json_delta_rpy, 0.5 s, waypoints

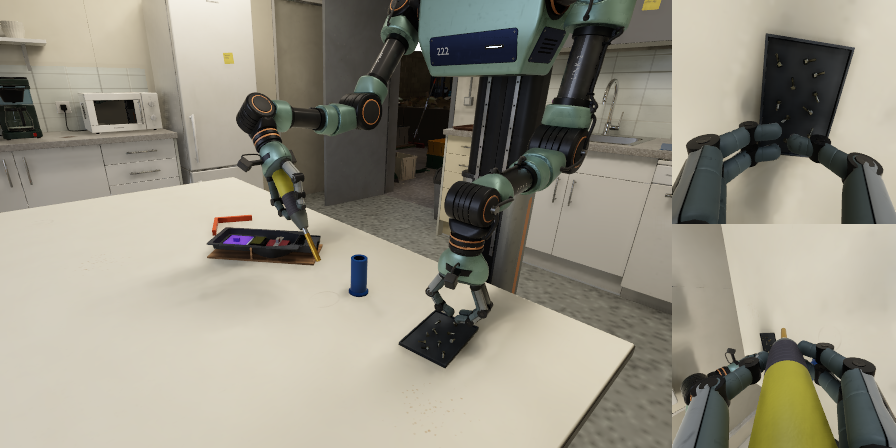R 585 -73 986, 1 65 -76, -1 -76 -65, 28, tips 0 -23 145, 12 23 146, -12 22 146. L 417 222 799, -1 -2 -100, 24 -97 1, 5, tips 0 12 129, 12 -10 131, -12 -10 131. Base. Camera 983 548 1221, -59 -73 -35, -78 63 0

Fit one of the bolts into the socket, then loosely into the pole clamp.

{"right": {"position": {"x": -0.4, "y": -0.1, "z": 1.3}, "rotation": {"roll": -0.1, "pitch": 0.0, "yaw": 0.0}, "grip": 0.11, "thumb": {"thumb_x": 0.0, "thumb_y": 23.8, "thumb_z": -9.2}, "index": {"index_x": 0.0, "index_y": -20.1, "index_z": -7.7}, "middle": {"middle_x": 0.0, "middle_y": -19.9, "middle_z": -7.9}}, "left": {"position": {"x": -0.7, "y": 2.5, "z": -37.1}, "rotation": {"roll": 3.8, "pitch": 0.7, "yaw": 5.3}, "thumb": {"thumb_x": 0.0, "thumb_y": -0.3, "thumb_z": 0.7}, "index": {"index_x": 0.0, "index_y": 0.2, "index_z": -0.5}, "middle": {"middle_x": 0.0, "middle_y": 0.3, "middle_z": -0.3}}, "base": {"forward": 0.1, "left": 0.0, "turn_left": 0.0}}
